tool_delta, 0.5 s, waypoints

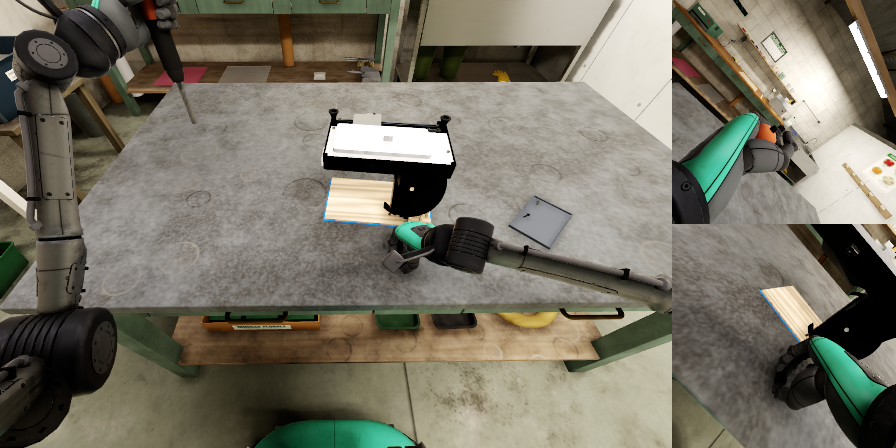R 140 511 323, 0 100 0, -27 0 96, 17, tips 15 30 124, 24 62 125, 6 63 125, -10 41 63, -21 40 57. L -212 90 528, 88 -9 47, 48 11 -87, 0, tips 36 -63 103, 20 -36 70, 5 -35 69, -9 -32 63, -22 -32 59. Base. Camera 530, 0 77 64, 100 0 0

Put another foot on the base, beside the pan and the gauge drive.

R499499465500500500485t500503499i500500500m500498500r500500500l501500501 L501500500500499500500t499498499i502491486m500490491r500488491l500493491 B500500500
